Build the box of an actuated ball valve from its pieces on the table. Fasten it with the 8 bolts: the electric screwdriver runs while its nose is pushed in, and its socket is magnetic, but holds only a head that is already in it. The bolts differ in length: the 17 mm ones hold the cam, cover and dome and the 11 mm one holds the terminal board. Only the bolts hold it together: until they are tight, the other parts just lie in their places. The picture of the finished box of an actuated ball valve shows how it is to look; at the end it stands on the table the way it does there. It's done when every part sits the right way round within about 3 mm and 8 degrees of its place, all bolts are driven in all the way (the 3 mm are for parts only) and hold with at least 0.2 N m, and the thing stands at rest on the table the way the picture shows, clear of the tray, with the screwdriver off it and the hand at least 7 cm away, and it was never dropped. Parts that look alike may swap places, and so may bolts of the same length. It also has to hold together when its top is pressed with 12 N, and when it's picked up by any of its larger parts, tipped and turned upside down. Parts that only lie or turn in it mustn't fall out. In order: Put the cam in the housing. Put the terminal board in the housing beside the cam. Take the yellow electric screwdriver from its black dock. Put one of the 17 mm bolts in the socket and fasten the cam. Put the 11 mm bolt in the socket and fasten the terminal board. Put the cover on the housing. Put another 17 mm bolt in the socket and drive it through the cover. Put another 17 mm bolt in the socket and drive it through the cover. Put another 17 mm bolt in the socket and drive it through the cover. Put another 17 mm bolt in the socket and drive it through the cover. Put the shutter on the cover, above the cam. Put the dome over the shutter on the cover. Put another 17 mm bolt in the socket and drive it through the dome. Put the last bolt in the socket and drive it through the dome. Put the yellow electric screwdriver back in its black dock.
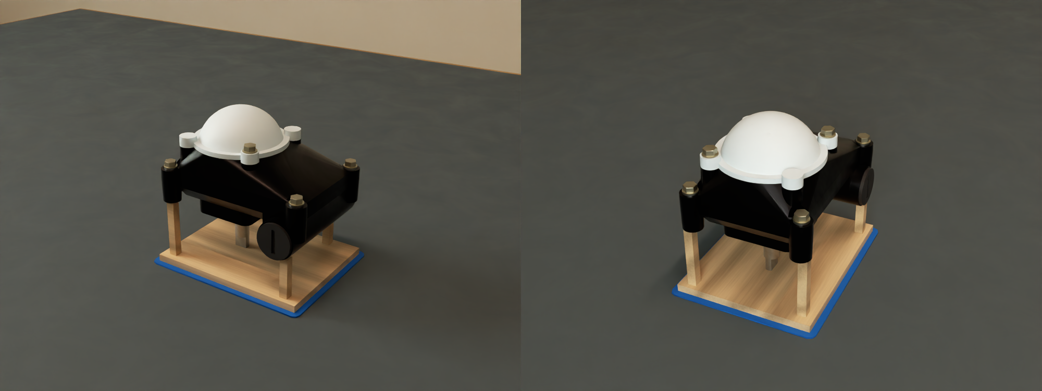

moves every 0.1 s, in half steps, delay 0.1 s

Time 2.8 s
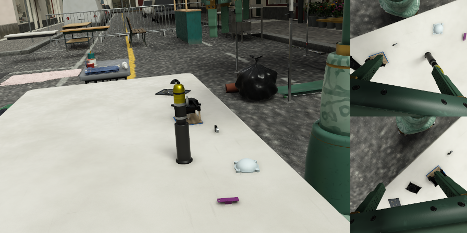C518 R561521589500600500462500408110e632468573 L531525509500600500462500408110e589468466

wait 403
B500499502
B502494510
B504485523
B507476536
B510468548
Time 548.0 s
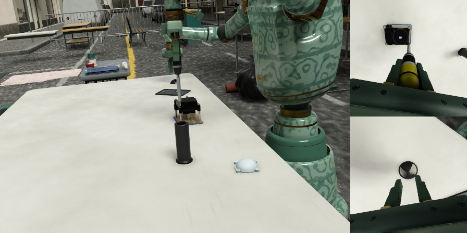C518 R493592732500600499576500435030e565545734 L499548556497600500497500400031e550486503

hold
hold
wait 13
L500500500
L499500502
L501500503
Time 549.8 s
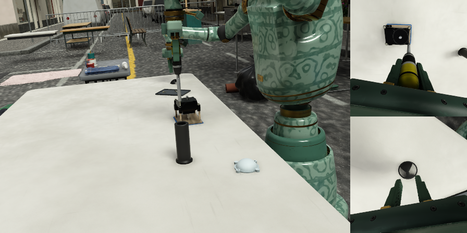C518 R493592732500600499576500435030e565545734 L499548556497600500497500400031e549486503

hold
L502500501
L501500498
L501500498
L502500501
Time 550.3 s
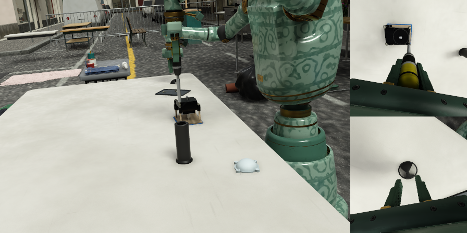C518 R493592732500600499576500435030e565545734 L498549556497600500496500400031e549486503

hold
L499500502
L500498500
L503498499
L503500499
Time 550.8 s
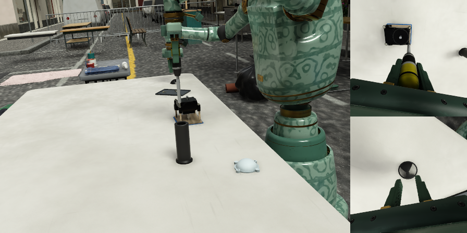C518 R493592732500600499576500435030e565545734 L498549556498600500496500400031e549486503

hold
L502502501
hold
L502502501
L504502502
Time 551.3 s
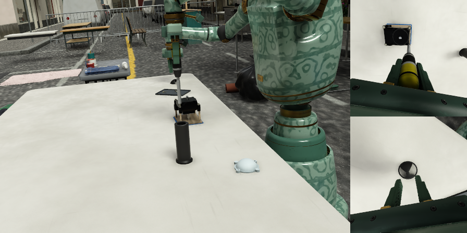C518 R493592732500600499576500435030e565545734 L498550556497600500497500400031e549487503

L504502502
L502500501
hold
L500498500
L502500501
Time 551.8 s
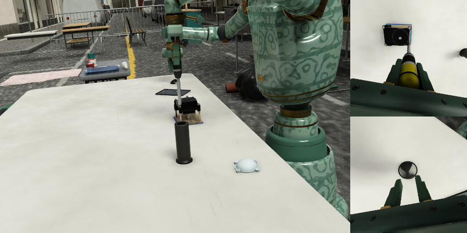C518 R493592732500600499576500435030e565545734 L499551556497600500497500400031e549487503

hold
hold
hold
L502498501
hold
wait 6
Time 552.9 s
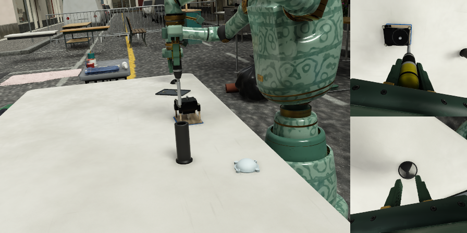C518 R493592732500600499576500435030e565545734 L499551556497600500497500400031e549488503

hold
hold
L501498498
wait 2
L503498499
L504498502
L501498503
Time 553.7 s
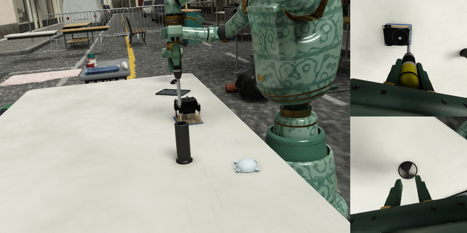C518 R493592732500600499576500435030e565545734 L499551556497600500497500400031e549488503

hold
L499498502
L500500500
L501500498
hold
